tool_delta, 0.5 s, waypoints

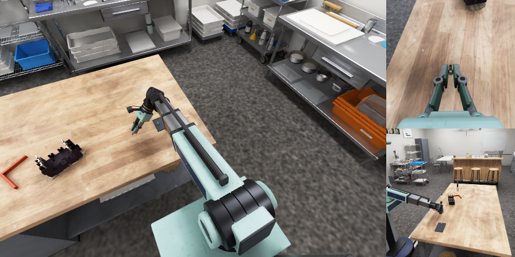R -319 813 565, -56 71 -43, -61 1 79, 10. Base. Camera 899, 0 82 58, 100 0 0

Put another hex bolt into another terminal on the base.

R687526610504448492490 B500500500
